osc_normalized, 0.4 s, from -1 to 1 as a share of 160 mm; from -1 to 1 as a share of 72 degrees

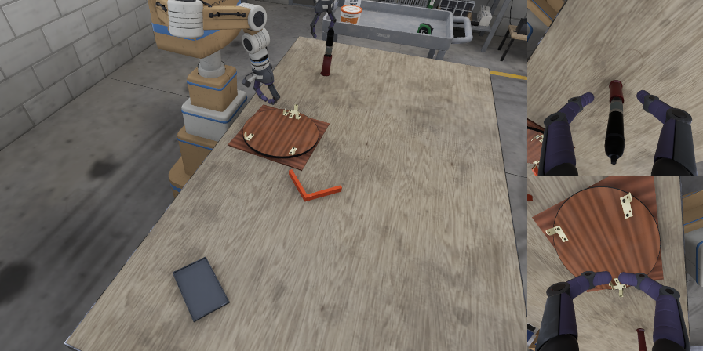R 400 -301 142, 15 10 -98, -89 45 -9, 9, tips 0 -13 130, 0 12 130. L 447 277 176, 4 -1 -100, 65 76 2, 64, tips 0 41 146, 0 -40 146. Base. Camera 758 -1276 824, -25 65 -71, 93 36 1

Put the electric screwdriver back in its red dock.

[0.002, 0.001, -0.001, 0.000, 0.000, 0.000, 0.86, 0.000, 0.000, 0.000, 0.000, 0.000, 0.000, -0.050, 0.046, 0.013, 0.000, 0.000, 0.000, -0.02, 0.000, 0.000, 0.000, 0.000, 0.000, 0.000, 0.000, 0.000, 0.000]
